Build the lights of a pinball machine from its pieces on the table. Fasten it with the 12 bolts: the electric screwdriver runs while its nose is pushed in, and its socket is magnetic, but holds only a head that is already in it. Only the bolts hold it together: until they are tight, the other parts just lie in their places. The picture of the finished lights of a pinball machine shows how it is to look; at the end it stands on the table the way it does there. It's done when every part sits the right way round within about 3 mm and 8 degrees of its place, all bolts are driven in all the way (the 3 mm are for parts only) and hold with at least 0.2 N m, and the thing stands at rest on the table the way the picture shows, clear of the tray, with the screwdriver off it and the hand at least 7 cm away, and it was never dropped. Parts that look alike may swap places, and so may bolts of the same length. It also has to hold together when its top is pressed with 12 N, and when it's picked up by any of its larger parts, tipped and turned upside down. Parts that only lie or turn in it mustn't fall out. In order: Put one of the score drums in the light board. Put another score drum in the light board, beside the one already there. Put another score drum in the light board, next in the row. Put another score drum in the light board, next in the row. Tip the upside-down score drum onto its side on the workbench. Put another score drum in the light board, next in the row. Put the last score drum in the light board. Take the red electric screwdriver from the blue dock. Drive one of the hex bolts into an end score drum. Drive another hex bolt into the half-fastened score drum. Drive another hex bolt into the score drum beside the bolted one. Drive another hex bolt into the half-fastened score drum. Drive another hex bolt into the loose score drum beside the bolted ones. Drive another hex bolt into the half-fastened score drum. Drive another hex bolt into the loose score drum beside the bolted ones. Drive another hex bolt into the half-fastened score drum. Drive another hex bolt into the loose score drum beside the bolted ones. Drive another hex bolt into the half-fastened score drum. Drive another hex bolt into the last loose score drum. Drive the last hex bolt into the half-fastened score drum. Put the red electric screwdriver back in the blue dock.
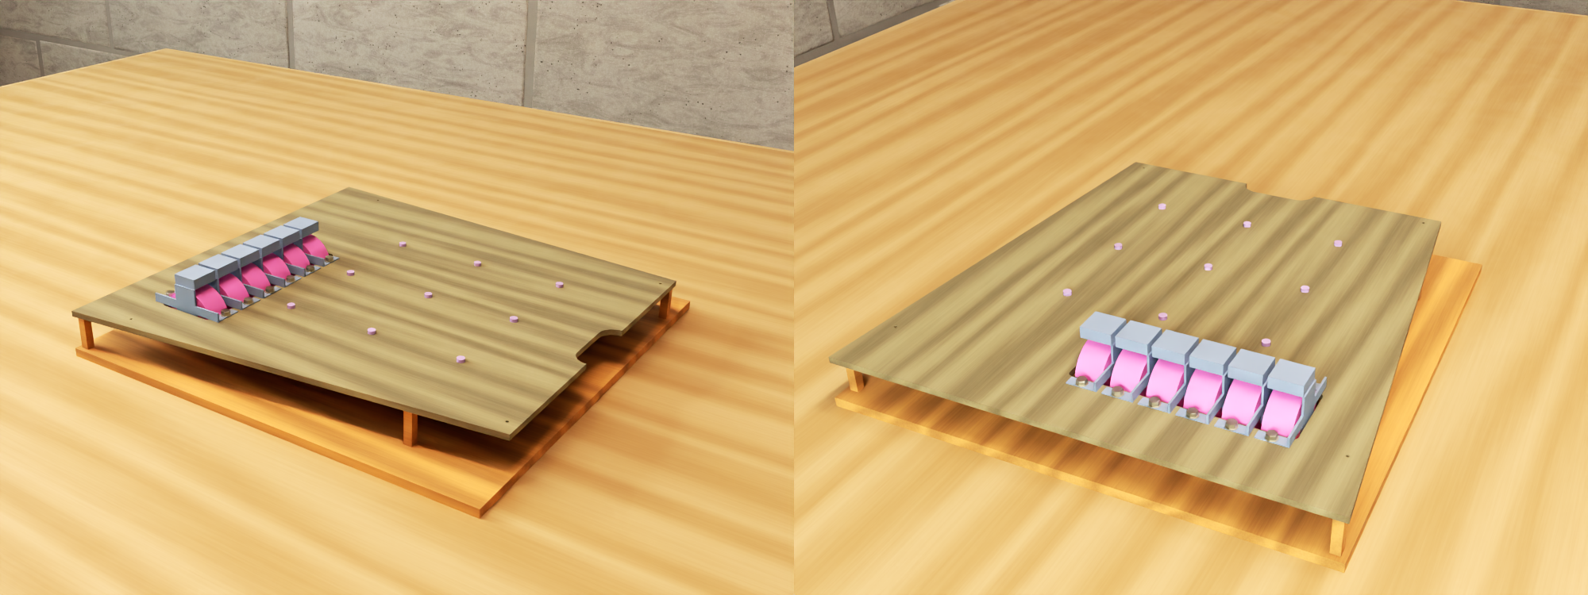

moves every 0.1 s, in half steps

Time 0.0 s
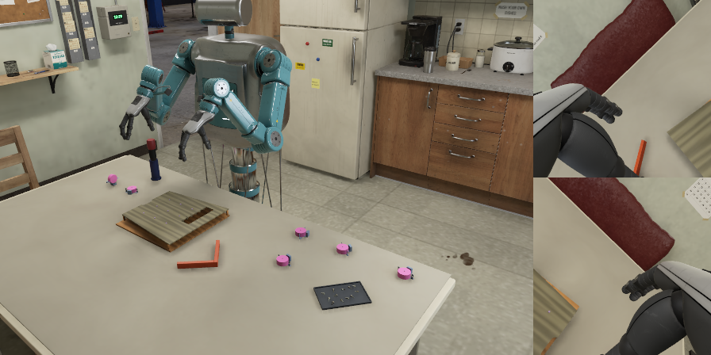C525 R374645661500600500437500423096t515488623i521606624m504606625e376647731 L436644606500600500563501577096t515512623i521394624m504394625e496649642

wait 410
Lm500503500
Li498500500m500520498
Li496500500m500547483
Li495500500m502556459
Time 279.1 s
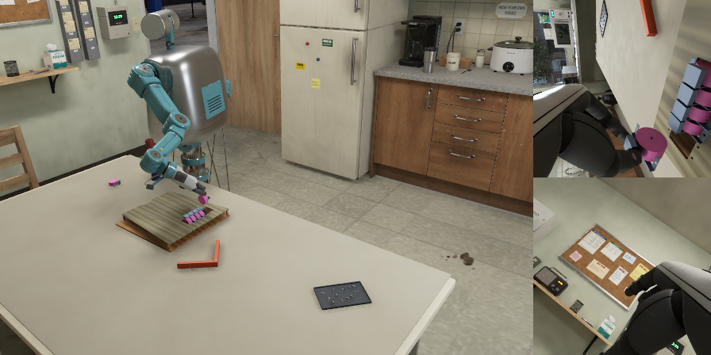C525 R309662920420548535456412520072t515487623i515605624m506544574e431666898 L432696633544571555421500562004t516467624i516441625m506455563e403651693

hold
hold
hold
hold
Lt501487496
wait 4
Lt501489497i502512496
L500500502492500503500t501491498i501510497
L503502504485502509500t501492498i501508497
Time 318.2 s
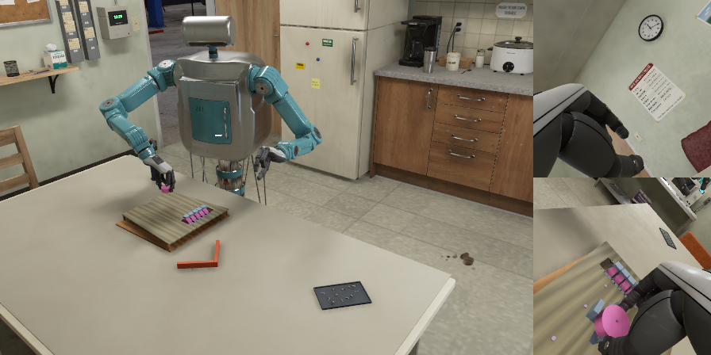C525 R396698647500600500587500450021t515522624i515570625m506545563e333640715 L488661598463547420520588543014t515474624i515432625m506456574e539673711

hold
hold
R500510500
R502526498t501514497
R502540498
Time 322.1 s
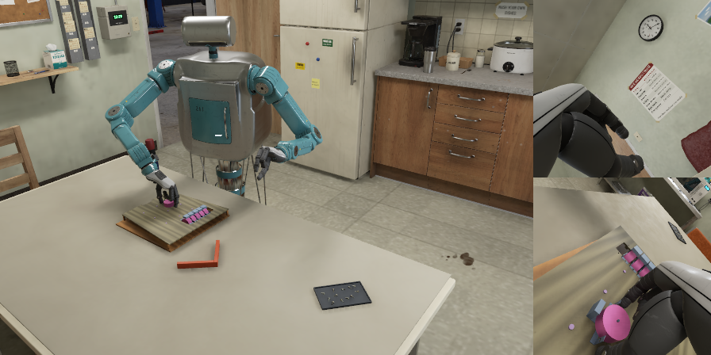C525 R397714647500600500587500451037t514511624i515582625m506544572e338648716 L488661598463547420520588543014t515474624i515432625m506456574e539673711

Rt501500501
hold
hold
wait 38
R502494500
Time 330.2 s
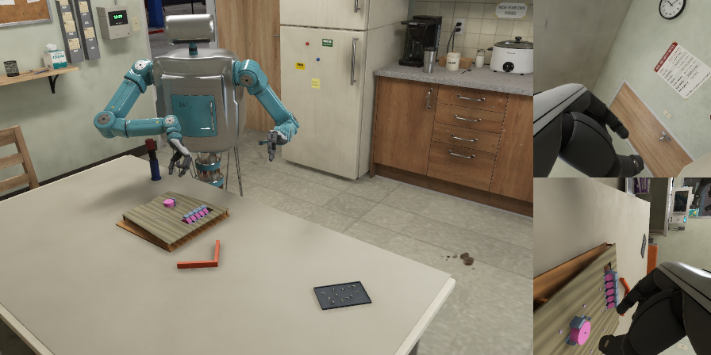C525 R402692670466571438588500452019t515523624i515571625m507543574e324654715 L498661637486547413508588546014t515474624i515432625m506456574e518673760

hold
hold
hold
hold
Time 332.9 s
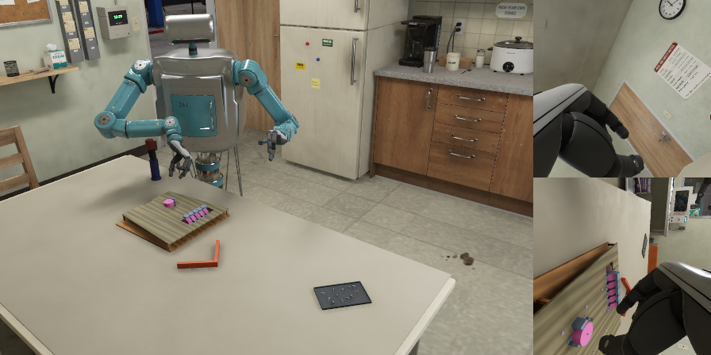C525 R403695669466571438588500452019t515523624i515571625m507543574e325655716 L498661638486547413508588546014t515474624i515432625m506456574e518673760

R512558463500496500500
R511566456500496500500
R499556458
R491538469
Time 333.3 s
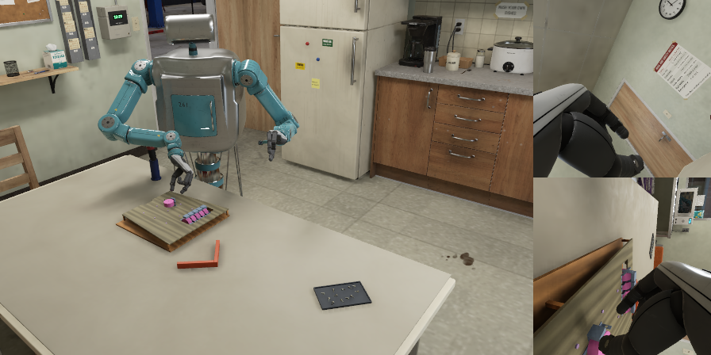C525 R403707660467571438589500454019t515523624i515572625m507543574e328658716 L498661637486547413508588546014t515474624i515432625m506456574e518673760

R491520483
R497506494
hold
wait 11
R500502500
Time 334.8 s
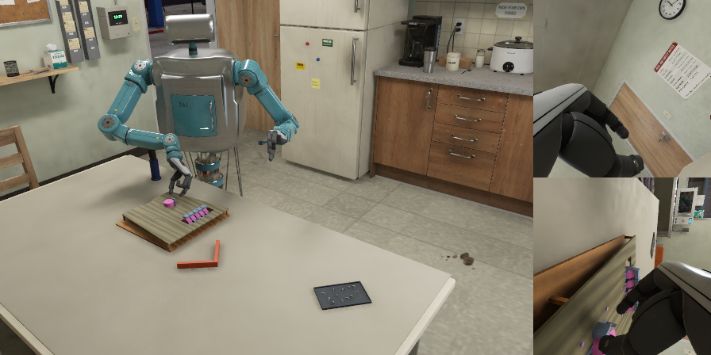C525 R403709659467571437589500454019t515523624i515572625m507543574e328658717 L498661638486547413508588546014t515474624i515432625m506456574e518673760

R497508492e499496496
R493516485
R491520481
R491520485
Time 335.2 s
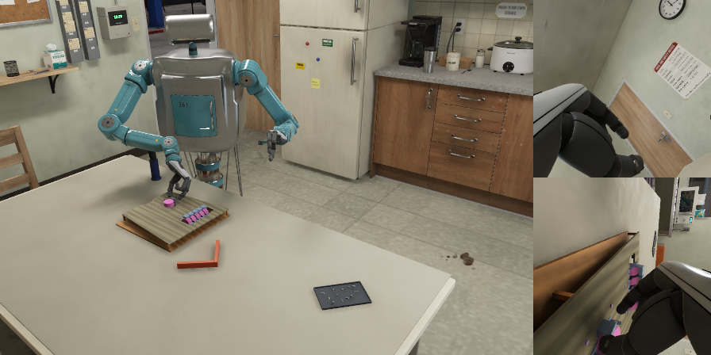C525 R402712656467571437589500454019t515523624i515572625m507543574e328658716 L498661637486547413508588546014t515474624i515432625m506456574e518673760

R494512489
R497508492
hold
hold
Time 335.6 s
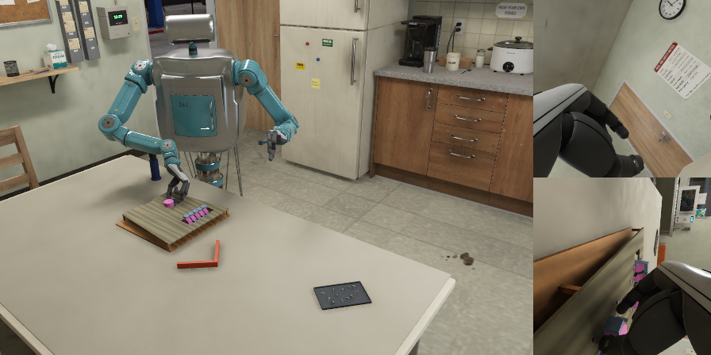C525 R401714654467571437589500454019t515523624i515572625m507543574e328658717 L498661638486547413508588546014t515474624i515432625m506456574e518673760

R500500500t500503500i500498500
Rt500506500i500495500
hold
Rt500505500i500495500
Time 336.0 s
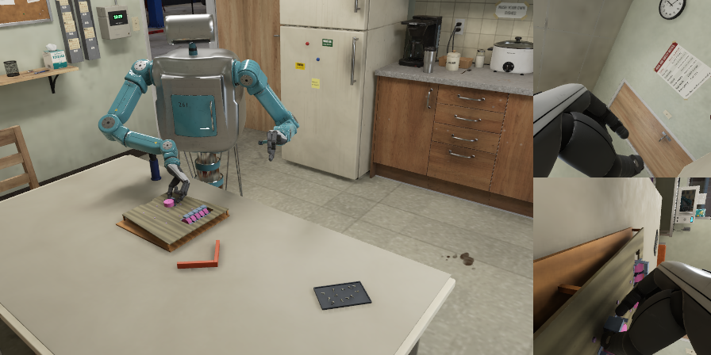C525 R401714654467571437589500454012t515528624i515567625m507543574e328658717 L498661638486547413508588546014t515474624i515432625m506456574e518673760

Rt500504500i500495500
Rt500504500i500495500
Rt500504500i501495500
Rt500504500i501495500
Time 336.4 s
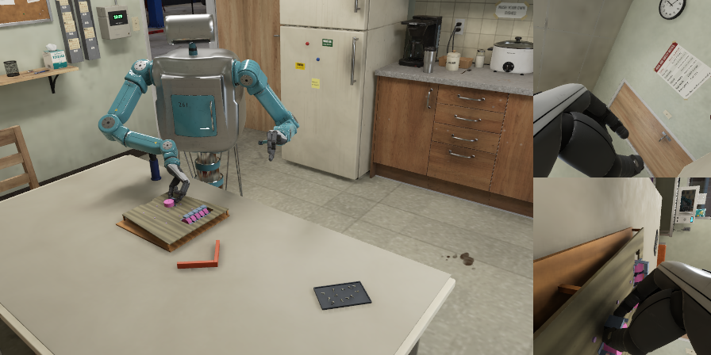C525 R401714654467571437589500454006t515532625i516562626m507543574e328658717 L498661638486547413508588546014t515474624i515432625m506456574e518673760

Rt500501500i500498500
Rt500505498i500495498m500500499
Rt501510497i501491497m500500497
Rt501513496i502488496
Rm500500497
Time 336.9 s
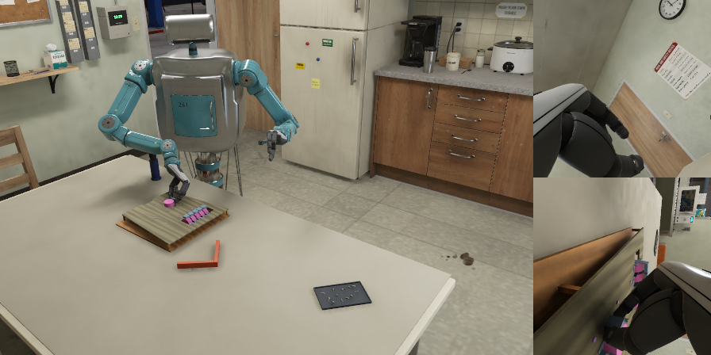C525 R401714654467571437589500454004t516533624i516561625m507543572e328658717 L498661638486547413508588546014t515474624i515432625m506456574e518673760

Rt501513496i502488496m500500497
Rm500500497
Rm500500497
Rm500500497
Rm500500497
Rm500500497
Rm500500497
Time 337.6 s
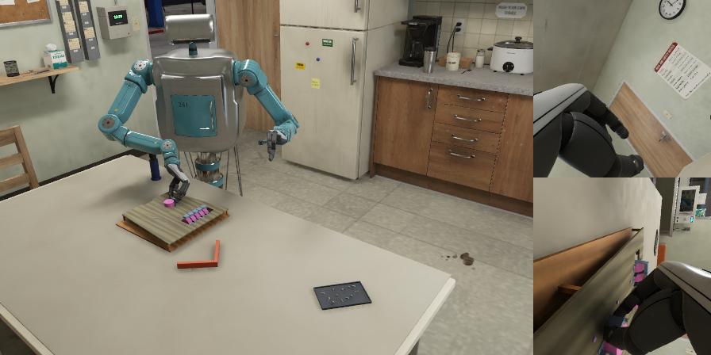C525 R401714654467571437589500454004t516533624i516561625m507544565e328658717 L498661638486547413508588546014t515474624i515432625m506456574e518673760

hold
Rm500501498
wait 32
R500490500
R500472500
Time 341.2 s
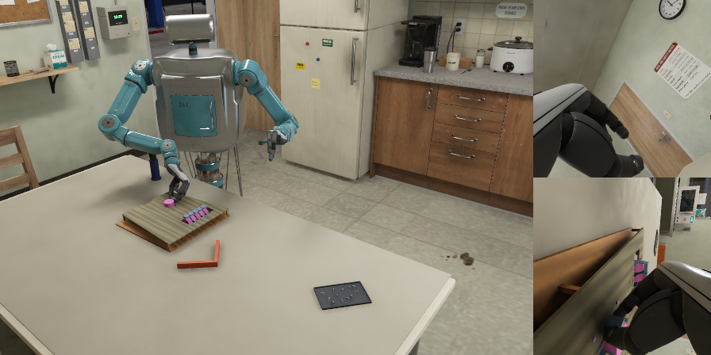C525 R401713654467571437589500454004t516533624i516561625m507545563e328658716 L498661638486547413508588546014t515474624i515432625m506456574e518673760

R500454500
R500442500504500497500
R498444500511502492500e483462481
R497458505522502486500
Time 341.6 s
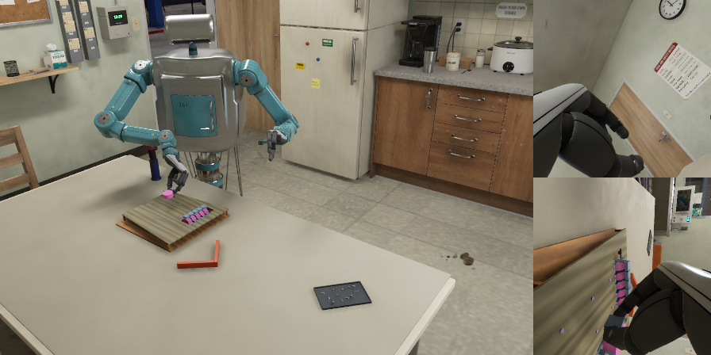C525 R401702655469574440588499453004t516533624i516561625m507545563e325652714 L498661638486547413508588546014t515474624i515432625m506456574e518673760

R495474507530502483500
R495484509533504480500
R495490507533504480500
R495492507533504480500
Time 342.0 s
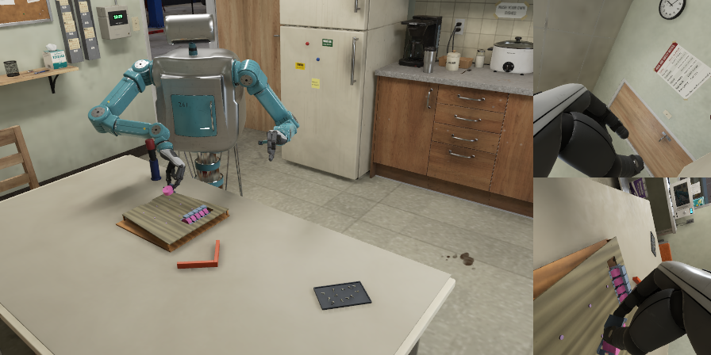C525 R400699657479589459587498451004t516533624i516561625m507545563e321646712 L498661638486547413508588546014t515474624i515432625m506456574e518673760

R495494507533504480500
R495496509531504479500
R493496509531504479500
R493494509533502480500
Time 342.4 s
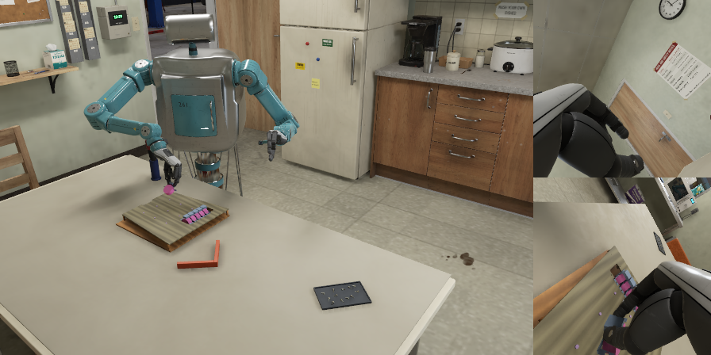C525 R399698660493598482585496448004t516533624i516561625m507545563e317643712 L498661638486547413508588546014t515474624i515432625m506456574e518673760

R495496507533502480500
R495496507533504480500
R495498507533504480500
R497498507533502478500
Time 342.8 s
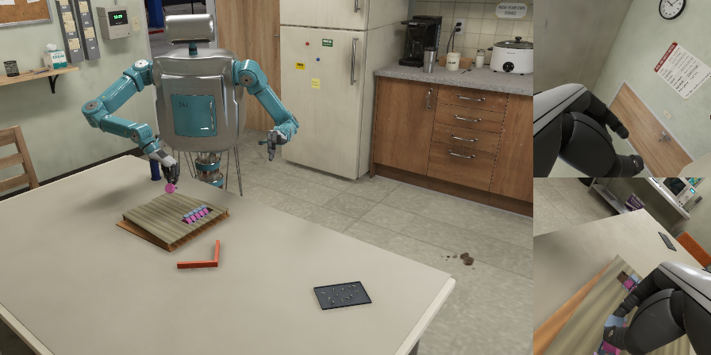C525 R399697662508600506584497445004t515534624i516561625m507545563e316641712 L498661638486547413508588546014t515474624i515432625m506456574e518673760

R497498509533502478500
R495498509531504481500
R496500511531504481500
R495500509533504480500t502512496
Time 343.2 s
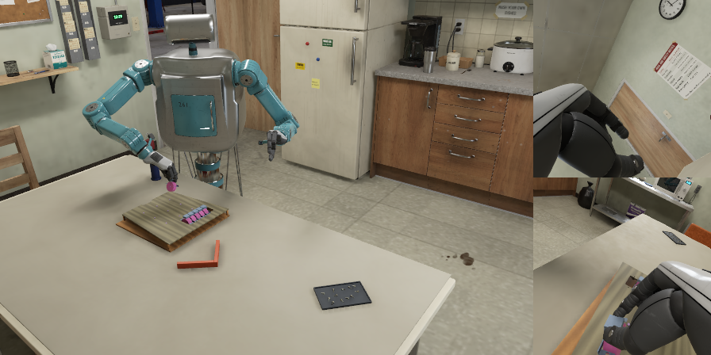C525 R399697665523593528582497442004t515534624i516561625m507545563e316644714 L498661638486547413508588546014t515474624i515432625m506456574e518673760

R495500507533502480500
R495500509533502480500
R495500509531504481500
R497500509529504481500
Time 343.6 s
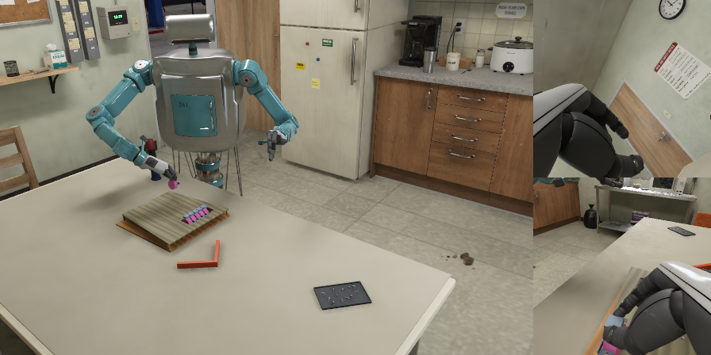C525 R398696667537579548580499440004t516534624i516561625m507545563e319648715 L498661638486547413508588546014t515474624i515432625m506456574e518673760

R497502507524502486500
R498500502513500492500
Rt501512496
hold
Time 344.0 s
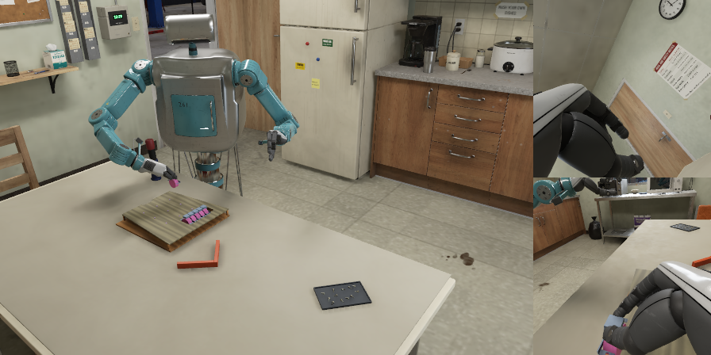C525 R398696669543570556580499440004t516534624i516561625m507545563e321650715 L498661638486547413508588546014t515474624i515432625m506456574e518673760

hold
hold
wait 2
B503506500
B510517500
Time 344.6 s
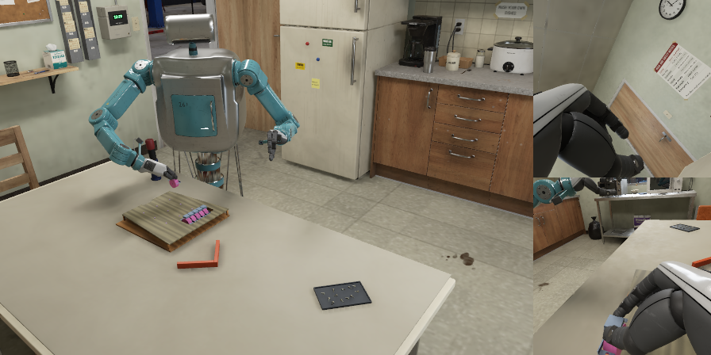C525 R399695668543571556580499439004t516534624i516561625m507545563e321650714 L499660637486547413508588546014t515474624i515432625m506456574e519673760

B517529500
B523539500
B527547500
B530550499
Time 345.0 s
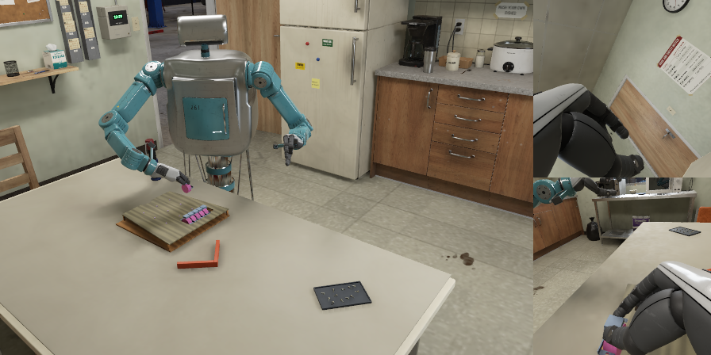C525 R416696654543571556580499439004t516534624i516561625m507545563e336650702 L516661623486547413508588546014t515474624i515432625m506456574e533673748

B530550499
B528547500
B523541500
B518531500
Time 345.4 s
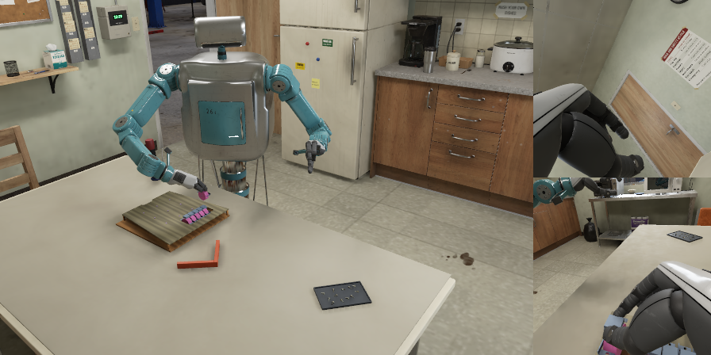C525 R434696639543571556580500439004t516534624i516561625m507545563e355650687 L534661608486547413507588546014t515474624i515432625m506456574e552673732

R498500502 B511520500
Ri502487496
hold
hold
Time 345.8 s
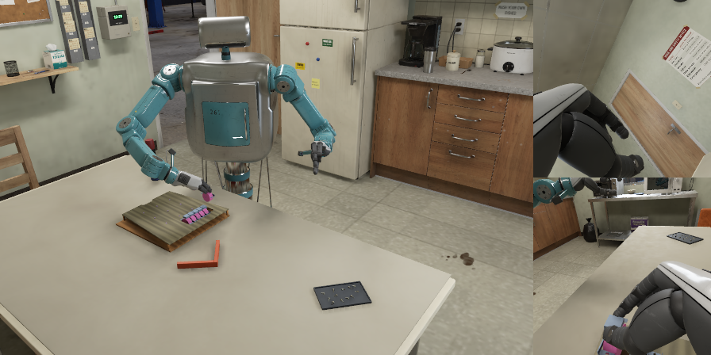C525 R436696637543571556580499439004t516534624i516561625m507545563e359650683 L536661606486547413508588546014t515474624i515432625m506456574e557673728

hold
Rt500512497
hold
hold
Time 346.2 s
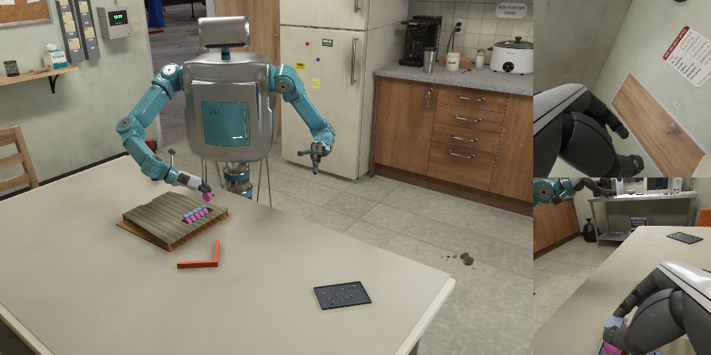C525 R436696637543571556580499439004t515533624i516560625m507545563e359650683 L536661606486547413508588546014t515474624i515432625m506456574e556673729

Rt501513496i502488496
hold
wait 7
Rt502512496
hold
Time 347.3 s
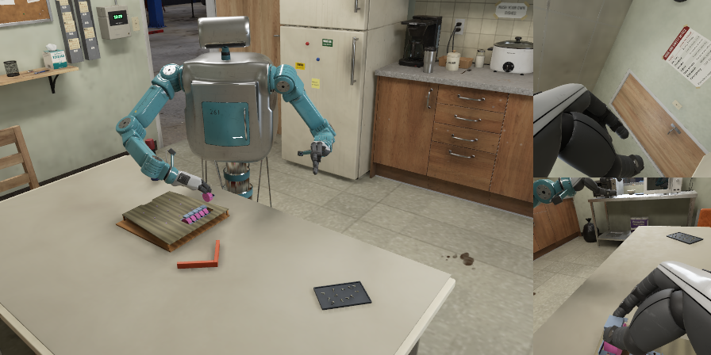C525 R436696637543571556580499439004t515533624i516560625m507545563e359650683 L536661606486547413508588546014t515474624i515432625m506456574e556673728

hold
hold
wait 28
R500502500t501511497i502489497
R496514501498504498500t501509497i501491497
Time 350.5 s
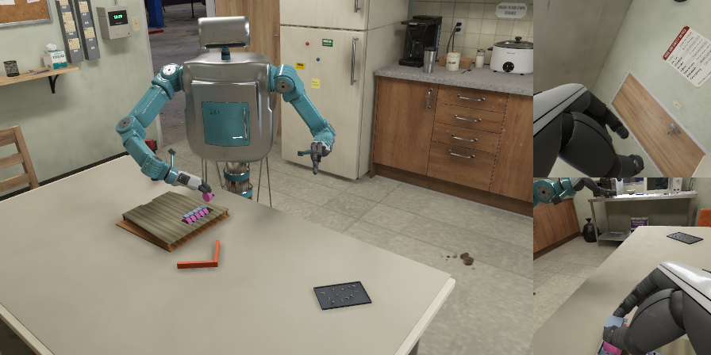C525 R436696637543571556580499439004t516533624i516560625m507545563e359650683 L536661606486547413508588546014t515474624i515432625m506456574e556673728

R494526501493506497500t501508498i501492498
R496536503t501507498i501493498
R500536500t501506498
R502524500i501494498
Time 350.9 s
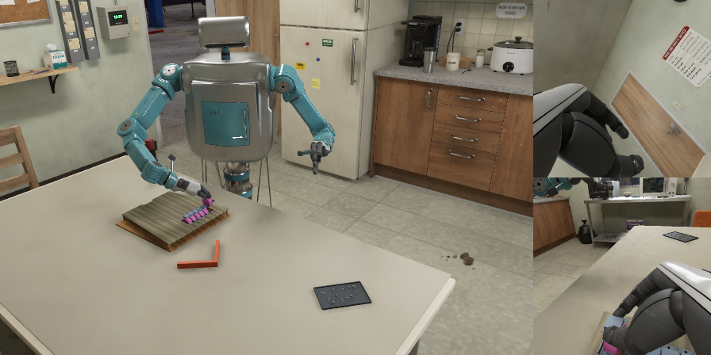C525 R436703637546572553578497437005t516533624i516561626m507545563e360654686 L536661606486547413508588546014t515474624i515432625m506456574e556673728

Rm500500501
Rt501505499
Ri501495499m500500502
Rt500505499
